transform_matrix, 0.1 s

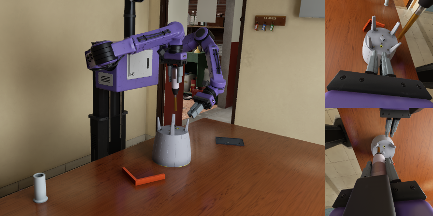R 435 -101 365, 3 4 -100, 100 3 4, 35. L 497 -41 202, -14 -80 -59, -99 16 2, 12. Base. Camera 1288 -1297 619, -59 77 -26, 79 62 4
right matrix: -0.036 0.999 0.035 0.435 0.999 0.035 0.041 -0.101 0.040 0.036 -0.999 0.365; gripper: 0.035
left matrix: -0.080 -0.986 -0.145 0.497 -0.583 0.164 -0.796 -0.041 0.809 0.020 -0.588 0.202; gripper: 0.012
base: 0.000 0.000 0.000

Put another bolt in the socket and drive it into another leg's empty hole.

right matrix: -0.048 0.996 0.081 0.461 0.993 0.039 0.109 -0.049 0.105 0.086 -0.991 0.382; gripper: 0.025
left matrix: 0.017 -0.981 -0.192 0.532 -0.688 0.127 -0.715 0.005 0.726 0.144 -0.673 0.222; gripper: 0.015
